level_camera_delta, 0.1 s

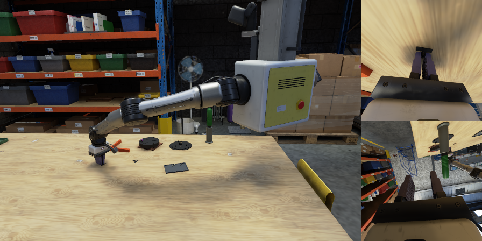R 355 417 1452, -90 43 -3, 3 0 -100, 38. L -446 569 1095, -10 99 7, -54 0 -84, 8. Base. Camera 583, -1 31 95, 100 3 0

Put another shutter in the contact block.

L500495499500500500498
